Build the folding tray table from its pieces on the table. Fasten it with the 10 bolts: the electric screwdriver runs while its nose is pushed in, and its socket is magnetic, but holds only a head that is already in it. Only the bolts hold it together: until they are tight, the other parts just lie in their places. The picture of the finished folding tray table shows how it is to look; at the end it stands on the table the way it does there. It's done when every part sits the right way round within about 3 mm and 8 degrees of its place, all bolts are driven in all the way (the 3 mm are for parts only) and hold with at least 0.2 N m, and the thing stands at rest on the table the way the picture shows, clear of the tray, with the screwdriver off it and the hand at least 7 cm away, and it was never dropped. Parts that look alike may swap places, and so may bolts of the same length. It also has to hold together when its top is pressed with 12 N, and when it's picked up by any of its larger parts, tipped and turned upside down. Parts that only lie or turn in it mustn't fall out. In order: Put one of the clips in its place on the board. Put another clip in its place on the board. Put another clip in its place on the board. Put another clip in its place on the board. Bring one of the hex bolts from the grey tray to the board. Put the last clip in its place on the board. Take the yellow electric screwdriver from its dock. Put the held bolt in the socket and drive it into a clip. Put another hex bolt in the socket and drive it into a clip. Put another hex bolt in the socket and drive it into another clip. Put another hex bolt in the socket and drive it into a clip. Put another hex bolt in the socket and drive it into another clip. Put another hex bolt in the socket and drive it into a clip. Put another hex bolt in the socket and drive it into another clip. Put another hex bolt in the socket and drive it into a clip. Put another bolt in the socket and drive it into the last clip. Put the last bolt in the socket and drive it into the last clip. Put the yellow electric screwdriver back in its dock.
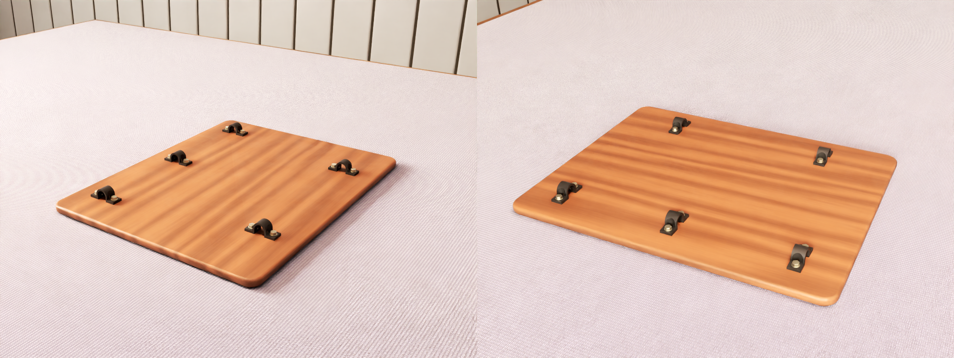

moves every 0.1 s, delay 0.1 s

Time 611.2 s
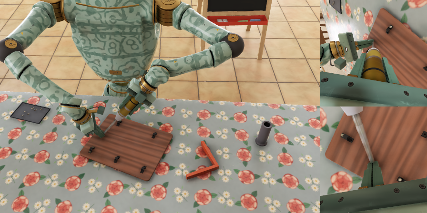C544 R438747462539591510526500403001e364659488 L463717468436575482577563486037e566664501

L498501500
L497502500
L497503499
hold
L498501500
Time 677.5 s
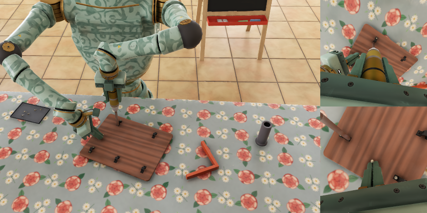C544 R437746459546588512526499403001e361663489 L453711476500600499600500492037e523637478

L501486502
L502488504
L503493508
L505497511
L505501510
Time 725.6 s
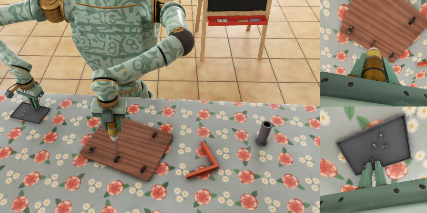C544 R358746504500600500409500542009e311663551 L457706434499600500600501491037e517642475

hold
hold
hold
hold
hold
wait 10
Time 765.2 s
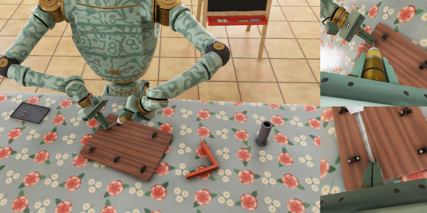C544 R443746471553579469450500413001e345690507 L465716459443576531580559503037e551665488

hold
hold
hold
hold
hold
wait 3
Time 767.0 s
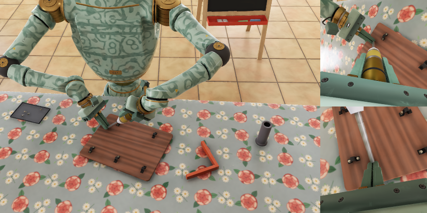C544 R443746471553579469450500413001e345690507 L465716459443576531580559503037e552665488

hold
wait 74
R500500501
R500499501
R500498500500500500515
R500498500500500500507
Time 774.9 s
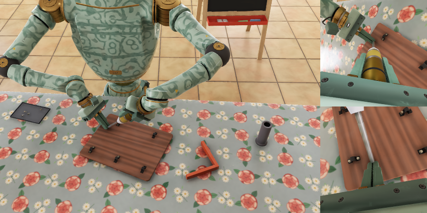C544 R443746471553579469450500413001e345690507 L465716459443576532580560503037e551665488

hold
hold
L500499501
R499499501
R499498501 L501498501
R497495502 L502497500
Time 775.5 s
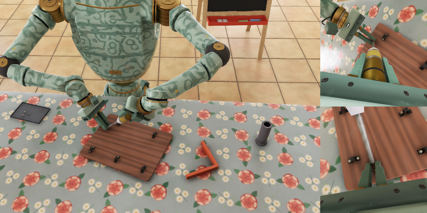C544 R443746471553579470450500413010e345689507 L465717459443575532580560503037e551665488

R495492503500500500503 L503496499
R489486506501501500500 L505493496499500498500
R483481509502503500500 L504488493498500497500
R474479511506507500497 L502484487496500493500
R465479512510512501500 L498481480493500488500
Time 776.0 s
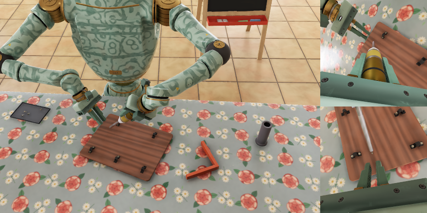C544 R437739474551580470447502415013e340685508 L467713456445578530582557502037e551663488

R457483513514517503500 L492479472490500483500
R452487514517520503500 L487480468488500479500
R449491514517522504500 L484481466487500477500e449463480
R448493514516524505500 L482482465486500477500
R448495514516524505500 L483486467487500479500
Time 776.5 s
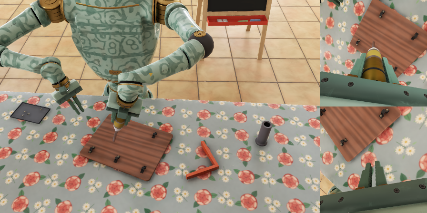C544 R413731481538589477421518441009e326673518 L461704440477597513597524493037e534648479

R448497515515525505500 L485494471490500483500
R448499515514525506500 L489503479493500489500
R447501515513526507500 L493510489496500494500
R447502514512526508500 L498510495
R447503514512526508500 L500506499
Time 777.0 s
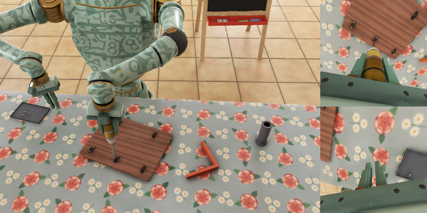C544 R385731489521597487403519488009e315665534 L455704429500600500600500491037e511642475

R447505514510526508500 L500502500
R447509514509526509500 L500500501
R452515513508523509500
R459521511506518507500
R471524508503512505500
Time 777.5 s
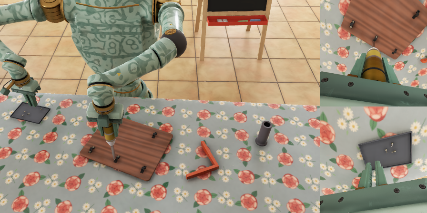C544 R359736496504600498406504534009e311661549 L455706429500600499600500491037e510644475

R483525506501506503500
R492520503
R497513501
R500506501
hold
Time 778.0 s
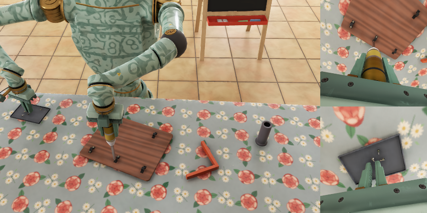C544 R352746498500600500409500541009e311663551 L455706428500600500600500491037e511644475

R500500501
hold
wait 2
L500498501499500500500
hold
hold
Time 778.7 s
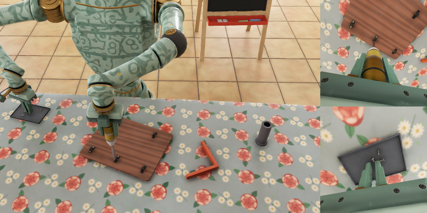C544 R352747498500600500409500541009e311663551 L455706429500600499600500491037e511644475

hold
hold
hold
hold
hold
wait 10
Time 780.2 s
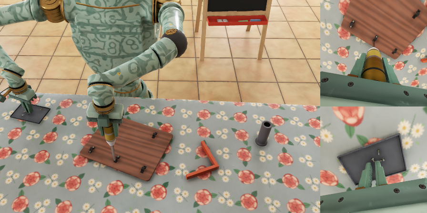C544 R352747498500600500409500541009e311663551 L455706429500600499600500491037e511644475

hold
hold
hold
hold
hold
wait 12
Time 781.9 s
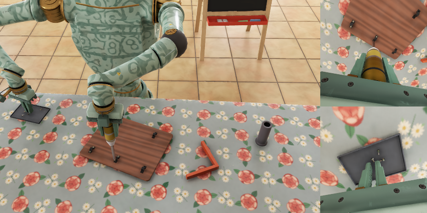C544 R352747498500600500409500541009e311663551 L455706429500600499600500491037e511644475

hold
hold
hold
hold
hold
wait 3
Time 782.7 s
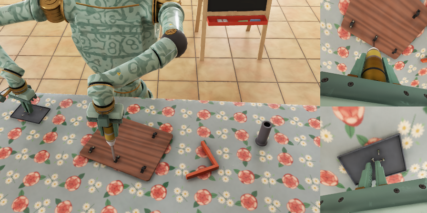C544 R352747498500600500409500541009e311663551 L455706429500600499600500491037e511644475

hold
hold
hold
hold
hold
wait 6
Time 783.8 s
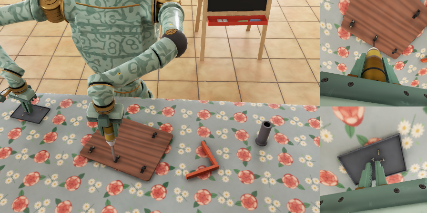C544 R352747498500600500409500541009e311663551 L455706429500600499600500491037e511644475

hold
hold
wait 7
L500500501
R500499500 L500502501
L500503501
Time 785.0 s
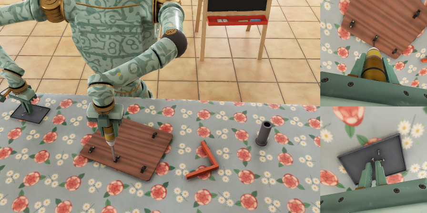C544 R352747498500600500409500541009e311663551 L455706429500600499600500491037e511644475

L500502501
L500501501
R500500501
R500501501
R500502501 L501498501
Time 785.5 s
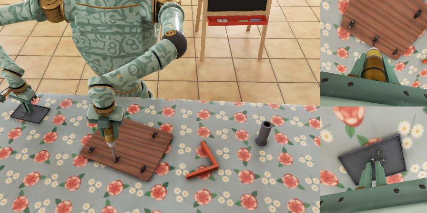C544 R352747498500600500409500541009e311663550 L455708429500600499600500491037e511645475

R500503501 L501499501
R500504501
R500504501 L500499500
R500503501
L500499501
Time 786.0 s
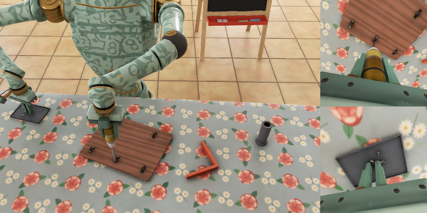C544 R352749498500600500409500541009e311664550 L455708428500600499600500491037e511645475

L500500501
hold
R500500500 L500501501
hold
hold
hold
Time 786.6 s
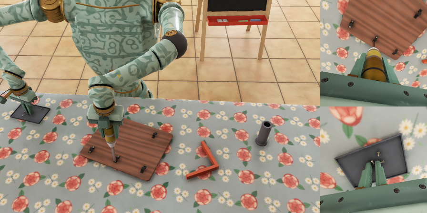C544 R352749498500600500409500541009e311664550 L455708429500600498600500491037e511645475

hold
hold
hold
hold
hold
hold
